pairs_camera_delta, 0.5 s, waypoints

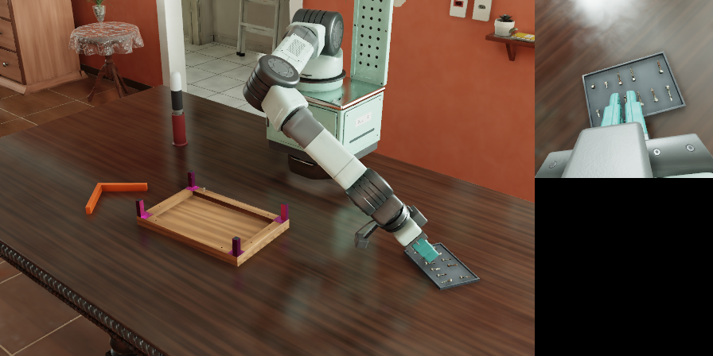R 348 161 1394, 65 60 47, 22 44 -87, 10. Camera 815, 0 -89 -46

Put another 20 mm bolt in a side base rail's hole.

position x=-1 y=+12 z=+7
